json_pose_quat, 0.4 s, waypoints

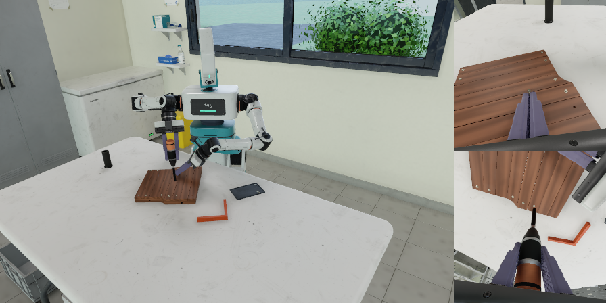R 664 -69 225, 53 14 -84, -25 97 0, 36. L 504 -107 56, -2 -77 -63, -100 1 1, 2. Base. Camera 1914 384 875, -89 -14 -44, -14 99 -4
{"right": {"position": [0.664, -0.069, 0.225], "rotation": [0.281, -0.123, 0.951, 0.035], "gripper": 0.036}, "left": {"position": [0.504, -0.107, 0.056], "rotation": [0.309, 0.637, -0.640, 0.298], "gripper": 0.002}, "base": [0.000, 0.000, 0.000]}

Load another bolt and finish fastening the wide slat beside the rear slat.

{"right": {"position": [0.583, -0.094, 0.275], "rotation": [0.279, -0.123, 0.952, 0.035], "gripper": 0.000}, "left": {"position": [0.513, -0.106, 0.093], "rotation": [0.408, 0.565, -0.629, 0.345], "gripper": 0.000}}
